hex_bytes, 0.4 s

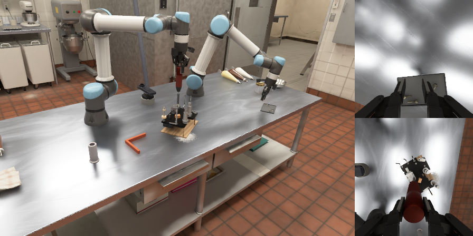R 30 411 1397, -1 100 -1, 63 0 -78, 37. L 661 687 1696, -19 98 2, 55 9 83, 34. Camera 775, 2 46 89, 100 -4 0

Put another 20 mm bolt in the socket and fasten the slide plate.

7FF800800800800800FEB648A618297006769089A1
